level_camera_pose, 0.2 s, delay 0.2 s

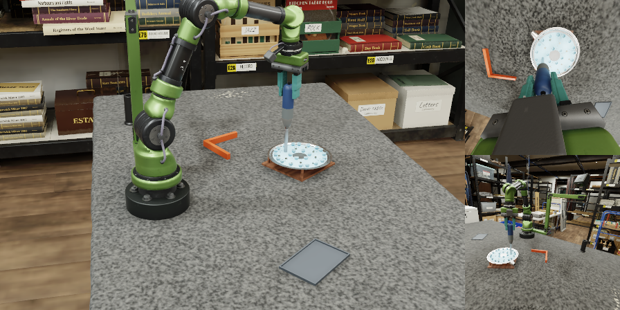R 171 546 1585, 3 100 6, 83 0 -56, 34. Camera 1534, 0 43 90, 100 -1 0
R543637646503600506583500444034

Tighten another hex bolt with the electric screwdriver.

R543638646503600506583500444000
